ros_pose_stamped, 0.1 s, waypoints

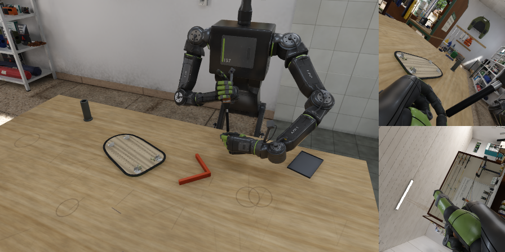R 404 62 325, 61 63 48, 62 -75 20, 0, tips 65 95 80, 22 32 66, 6 29 60, -11 26 58, -29 44 73. L 432 60 113, -74 -63 -23, -63 77 -8, 0, tips 17 -40 106, 19 -53 108, 7 -43 68, -10 -41 60, -21 -41 55. Base. Camera 1330 255 728, -78 -32 -54, -38 93 0
right_pose: {position: {x: 0.4039, y: 0.0622, z: 0.3251}, orientation: {x: -0.444, y: -0.255, z: -0.824, w: 0.242}}
right_gripper: {position: 0.0000}
right_thumb: {thumb_x: 0.0650, thumb_y: 0.0954, thumb_z: 0.0796}
right_index: {index_x: 0.0217, index_y: 0.0322, index_z: 0.0657}
right_middle: {middle_x: 0.0056, middle_y: 0.0288, middle_z: 0.0598}
right_ring: {ring_x: -0.0105, ring_y: 0.0263, ring_z: 0.0583}
right_little: {little_x: -0.0286, little_y: 0.0438, little_z: 0.0733}
left_pose: {position: {x: 0.4316, y: 0.0598, z: 0.1130}, orientation: {x: 0.239, y: -0.748, z: 0.237, w: 0.573}}
left_gripper: {position: 0.0000}
left_thumb: {thumb_x: 0.0174, thumb_y: -0.0402, thumb_z: 0.1057}
left_index: {index_x: 0.0189, index_y: -0.0533, index_z: 0.1075}
left_middle: {middle_x: 0.0069, middle_y: -0.0435, middle_z: 0.0679}
left_ring: {ring_x: -0.0101, ring_y: -0.0415, ring_z: 0.0604}
left_little: {little_x: -0.0210, little_y: -0.0406, little_z: 0.0545}
base: {forward: 0.0000, left: 0.0000, turn_left: 0.000}

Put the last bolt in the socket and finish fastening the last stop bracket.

right_pose: {position: {x: 0.4044, y: 0.0617, z: 0.3255}, orientation: {x: -0.447, y: -0.257, z: -0.822, w: 0.242}}
right_thumb: {thumb_x: 0.0637, thumb_y: 0.0947, thumb_z: 0.0815}
right_index: {index_x: 0.0215, index_y: 0.0335, index_z: 0.0631}
right_middle: {middle_x: 0.0047, middle_y: 0.0330, middle_z: 0.0593}
right_ring: {ring_x: -0.0116, ring_y: 0.0295, ring_z: 0.0551}
right_little: {little_x: -0.0288, little_y: 0.0449, little_z: 0.0727}
left_pose: {position: {x: 0.4309, y: 0.0591, z: 0.1137}, orientation: {x: 0.213, y: -0.756, z: 0.194, w: 0.587}}
left_gripper: {position: 0.0003}
left_thumb: {thumb_x: 0.0177, thumb_y: -0.0423, thumb_z: 0.1050}
left_index: {index_x: 0.0190, index_y: -0.0525, index_z: 0.1072}
left_middle: {middle_x: 0.0068, middle_y: -0.0435, middle_z: 0.0672}
left_ring: {ring_x: -0.0102, ring_y: -0.0414, ring_z: 0.0604}
left_little: {little_x: -0.0206, little_y: -0.0407, little_z: 0.0546}
base: {forward: 0.0000, left: 0.0000, turn_left: 0.001}
